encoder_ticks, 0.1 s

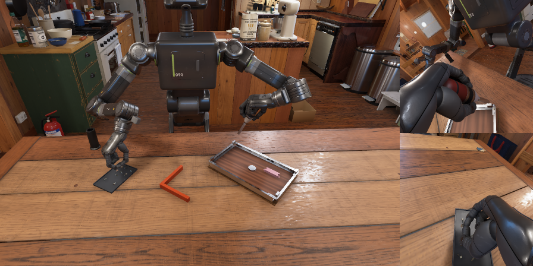R joints 29 42 -32 117 13 -92 93, 499 -267 58, 26 22 -94, 65 -76 0, 0, tips 18 39 106, 19 51 108, 6 45 63, -10 43 56, -22 42 51. L joints 49 55 -30 98 126 -105 -65, 352 252 193, -25 -24 -94, 33 89 -32, 26, tips 15 -24 124, 24 -65 125, 6 -65 125, -10 -44 56, -22 -42 51. Torso joints 250. Base. Camera 1194 1 658, -84 5 -54, 5 100 0
2380,2521,1682,3385,2199,997,3104,0,18,39,106,19,51,108,6,45,63,-10,43,56,-22,42,51,2603,2678,1707,3157,3479,854,1313,26,15,-24,124,24,-65,125,6,-65,125,-10,-44,56,-22,-42,51,250,0,0,2048

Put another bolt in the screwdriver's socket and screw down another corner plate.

2344,2570,1709,3412,2265,1118,3072,0,20,55,96,22,36,96,6,45,63,-10,44,56,-21,41,52,2603,2677,1706,3157,3478,854,1313,11,18,-54,113,22,-53,121,5,-55,121,-10,-44,56,-21,-42,51,251,0,0,2048
